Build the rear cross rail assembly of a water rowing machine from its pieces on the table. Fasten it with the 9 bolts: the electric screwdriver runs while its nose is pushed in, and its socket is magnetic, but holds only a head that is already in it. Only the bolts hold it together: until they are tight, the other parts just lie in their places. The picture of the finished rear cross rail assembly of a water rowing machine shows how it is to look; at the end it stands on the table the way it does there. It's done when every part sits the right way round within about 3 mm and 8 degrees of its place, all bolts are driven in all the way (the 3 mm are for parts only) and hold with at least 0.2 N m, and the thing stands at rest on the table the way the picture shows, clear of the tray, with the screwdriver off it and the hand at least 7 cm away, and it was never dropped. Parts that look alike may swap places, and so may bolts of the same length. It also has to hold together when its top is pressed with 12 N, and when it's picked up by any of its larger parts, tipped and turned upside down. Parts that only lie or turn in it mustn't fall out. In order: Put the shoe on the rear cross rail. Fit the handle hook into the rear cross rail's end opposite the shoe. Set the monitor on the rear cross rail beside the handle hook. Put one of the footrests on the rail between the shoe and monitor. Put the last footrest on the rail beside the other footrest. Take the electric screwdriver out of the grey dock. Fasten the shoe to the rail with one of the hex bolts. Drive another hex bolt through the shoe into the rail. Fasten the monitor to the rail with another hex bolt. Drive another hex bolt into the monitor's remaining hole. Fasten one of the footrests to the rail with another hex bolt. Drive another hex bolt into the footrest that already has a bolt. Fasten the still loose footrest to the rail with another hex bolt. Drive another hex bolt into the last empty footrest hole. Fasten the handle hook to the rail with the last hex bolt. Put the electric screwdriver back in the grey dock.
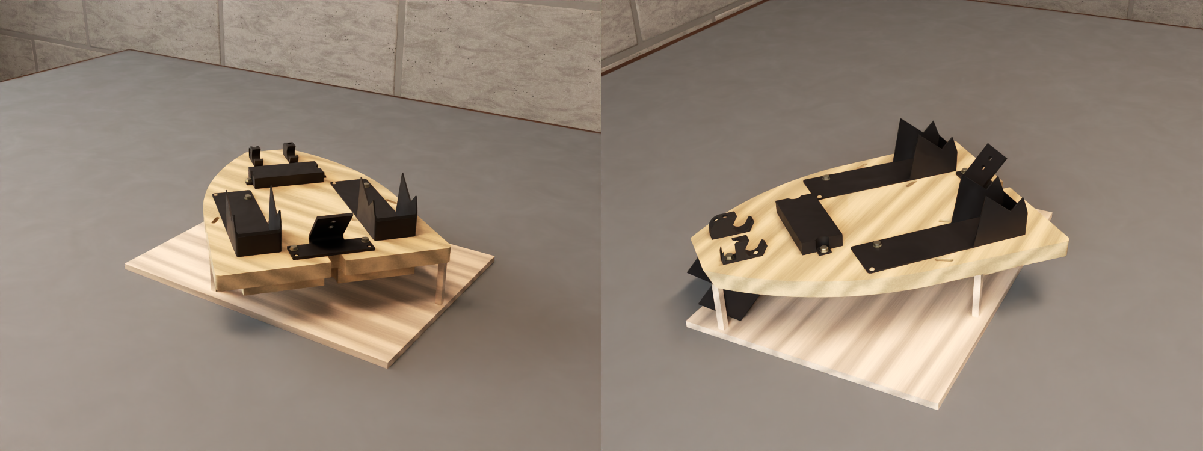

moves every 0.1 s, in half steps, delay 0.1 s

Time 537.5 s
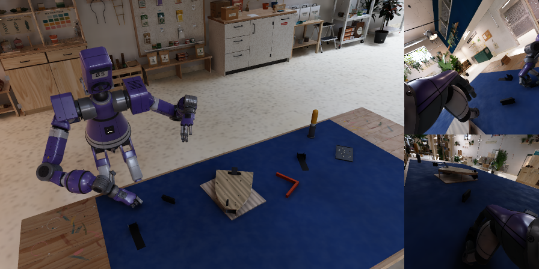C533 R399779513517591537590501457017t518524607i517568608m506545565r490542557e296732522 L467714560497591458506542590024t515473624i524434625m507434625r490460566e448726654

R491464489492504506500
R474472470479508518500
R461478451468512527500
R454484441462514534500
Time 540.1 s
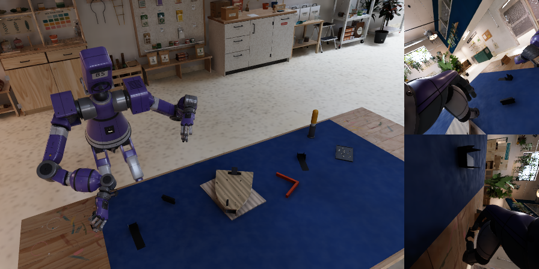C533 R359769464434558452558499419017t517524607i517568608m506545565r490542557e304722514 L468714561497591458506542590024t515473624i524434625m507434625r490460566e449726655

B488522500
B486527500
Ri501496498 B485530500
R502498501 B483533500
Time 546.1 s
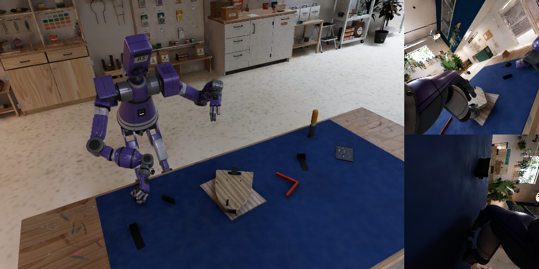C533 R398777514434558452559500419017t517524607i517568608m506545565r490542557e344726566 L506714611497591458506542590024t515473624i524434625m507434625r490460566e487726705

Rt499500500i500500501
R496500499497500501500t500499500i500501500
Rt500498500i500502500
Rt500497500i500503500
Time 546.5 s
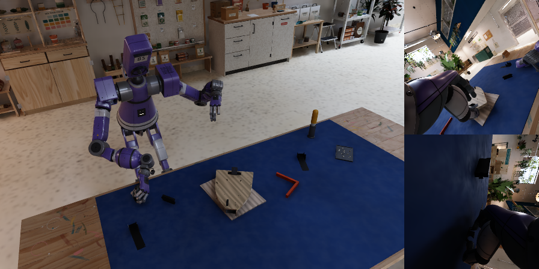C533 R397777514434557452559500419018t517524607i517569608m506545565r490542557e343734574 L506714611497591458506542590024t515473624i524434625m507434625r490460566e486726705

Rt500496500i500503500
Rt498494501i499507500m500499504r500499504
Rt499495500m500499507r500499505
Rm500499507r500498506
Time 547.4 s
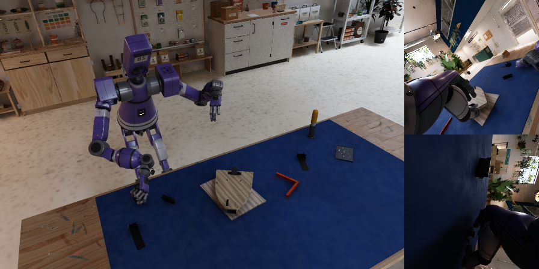C533 R397777514434557452559500419029t516516607i516577608m506543574r490540566e343734574 L506714611497591458506542590024t515473624i524434625m507434625r490460566e486726705

hold
R502498501
R502492501
R503482503
R504472506
R512464508
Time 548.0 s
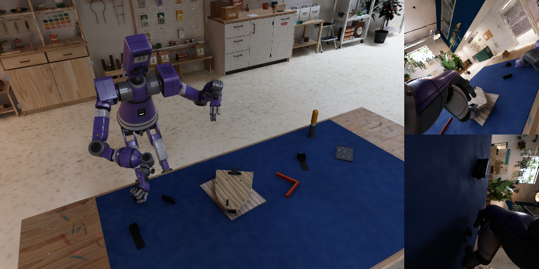C533 R398775514434557452559500419029t516516607i516577608m506543574r490540566e343734574 L506714611497591458506542590024t515473624i524434625m507434625r490460566e486726705

R526464517
R534468524
R532476523
R524484516
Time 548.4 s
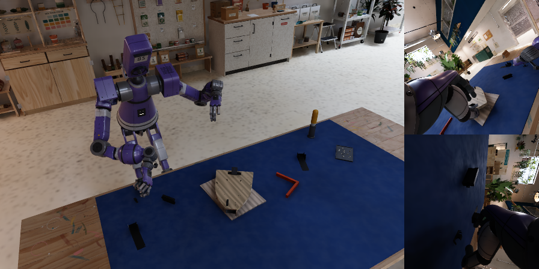C533 R403768518434557452559500419029t516516607i516577608m506543574r490540566e346733573 L506714611497591458506542590024t515473624i524434625m507434625r490460566e486726705

hold
R505498504
hold
hold
hold
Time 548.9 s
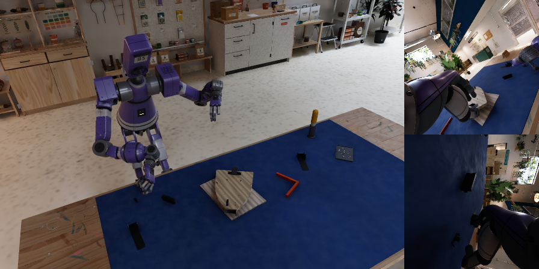C533 R405766520434557452559500419029t516516607i516577608m506543574r490540566e349734573 L506714611497591458506542590024t515473624i524434625m507434625r490460566e486726705

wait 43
Lt500504501i499495501m499502499
Lt500515502i498483502m498514488
Lt500527501i496472501m499523469
Lt501530499i494469498m500519457
Lt500526497i494478497m501508465
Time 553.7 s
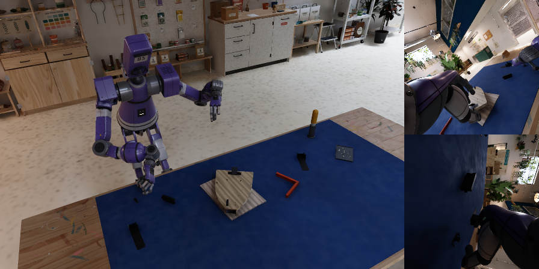C533 R405766520434557452559500419029t516516607i516577608m506543574r490540566e349734573 L506714611497591458506542590038t515486626i522417628m505449611r490460566e486726705

Li495489497m501501483
Lt500507498m501500495
Li499498499m500499497
Lt501498501i500501500m500499497
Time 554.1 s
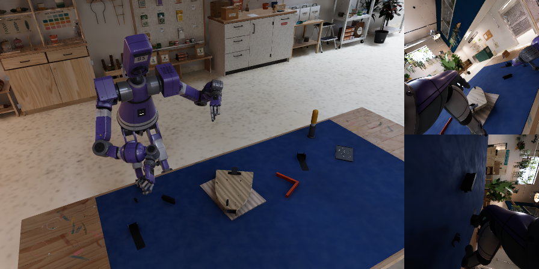C533 R405766520434557452559500419029t516516607i516577608m506543574r490540566e349734573 L506714611497591458506542590070t515511623i515396624m506457577r490460566e486726705

R496494501505500497500 L494506494503500503500t500490501i500506501
R491488503512502496500 L485512482508498509500t500485501i500510501
R479478508522504490500e475488487 L469522467516496516500t500486498i500509500
R467468510533506483500 L455534452523494520500t500489493
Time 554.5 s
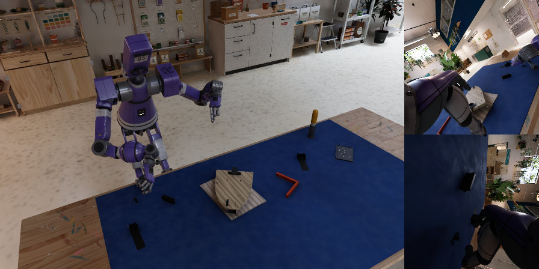C533 R405765520434560455558502419029t516516607i516577608m506543574r490540566e348733573 L504715609495592460505540591058t515502624i515404627m506456574r490460566e488725704

R458460513541506478500 L443542443526492523500t500489486i499507491
R450454517546504475500 L433548442530490525500t501490485i500510486
R446448518546504469500 L426552444533488521500t501490489i501510483e552456450
R444444515543502464500 L427554447532486517500t500495495i501509489
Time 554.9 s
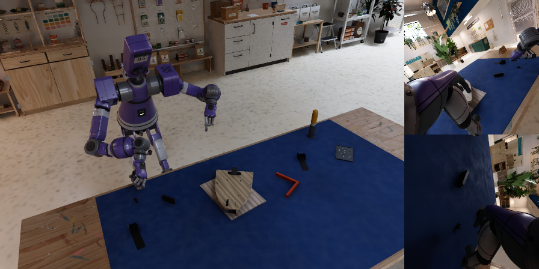C533 R397758524443579476557516419029t516516607i516577608m506543574r490540566e339730571 L493724599481595477495522597035t516487612i515417619m506456574r490460566e497717699

R441440514539500458500 L426556450530482512500t500497498i501503495e527500416
R437436513534500454500 L425558454529480507500
R429430510524498451500 L419560457529478501500t500501500i500499500
R420430505515496448500 L420564461526476492500
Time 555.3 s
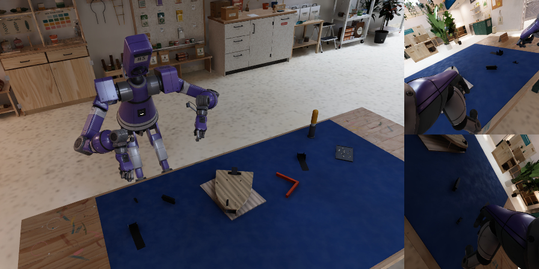C533 R386747528468595500563521425029t516516607i516577608m506543574r490540566e323726572 L477736589473596497482498598026t516481607i516424608m506456574r490460566e503716683

R414430505504492449500 L424572469520470483500t500502500i500499500
R411428507493490451500e406490583 L430580477514466477500i500499500
R413428514481488454500 L446582486505464472500
R415432521473486460500e462532597 L466576495495466471500
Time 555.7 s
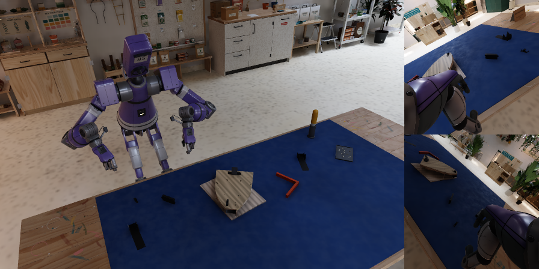C533 R370732530504600503571499429029t516516607i516577608m506543574r490540566e302723585 L462751583481598507461486591028t516483607i516423608m506456574r490460566e495729663

R425436530466484468500 L481562500492474474500
R438446536466486476500 L489542501492482480500
R456460532471488484500 L496524501494490487500
R472474522480490489500 L499512502
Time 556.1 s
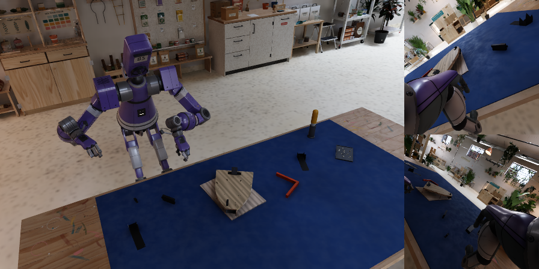C533 R356718535529594483574467441029t516516607i516577608m506543574r490540566e298730603 L457764582498600501442498582029t516483607i516423608m506456574r490460566e486738660

R484486511489494494500
R492496504
R497500501
hold
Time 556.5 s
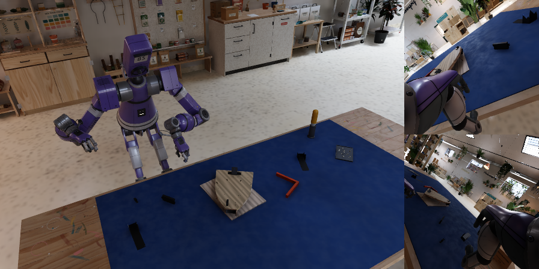C533 R352714537534590475574457449029t516516607i516577608m506543574r490540566e299734608 L457765582500600500441500581029t516483607i516423608m506456574r490460566e485738661

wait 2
B501497500
B503493500
B505489500
L497500497 B507485500
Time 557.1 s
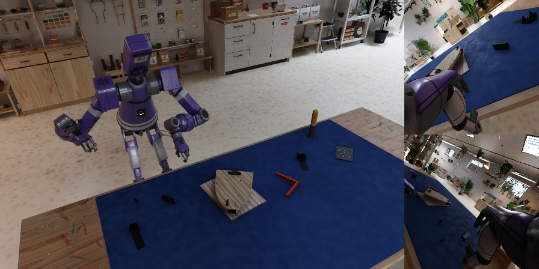C533 R351714537534591475575458448029t516516607i516577608m506543574r490540566e298733607 L456765581500600500441500581029t516483607i516423608m506456574r490460566e484738660

B509481500
R500500500 B510477500
B512474500
B513471500
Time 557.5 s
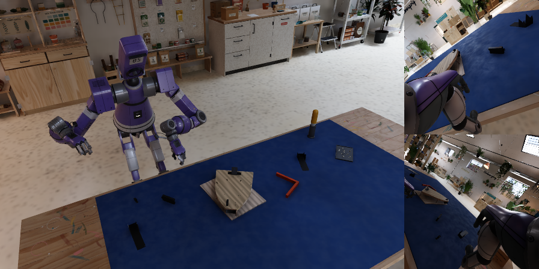C533 R346714530534591475575458448029t516516607i516577608m506543574r490540566e293733601 L451765575500600500441500581029t516483607i516423608m506456574r490460566e479738654

B514468500
B515466500
B516464500
B517462500
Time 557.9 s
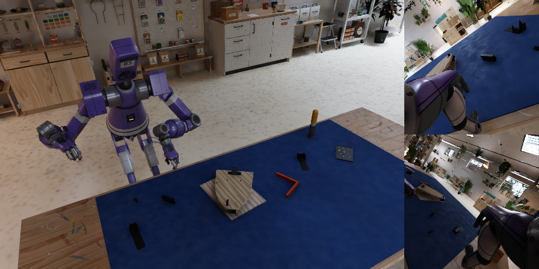C533 R337714520534591475574458448029t516516607i516577608m506543574r490540566e284733590 L442765564500600500441500581029t516483607i516423608m506456574r490460566e470738643

B517460500
B518460500
B518460500
B518460500
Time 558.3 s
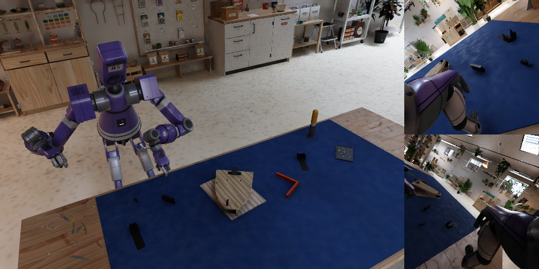C533 R325714506534591475574458448029t516516607i516577608m506543574r490540566e272733576 L430765550500600500441500581029t516483607i516423608m506456574r490460566e458738629

B517461500
B517461499
L500500500 B516463499
B516464500
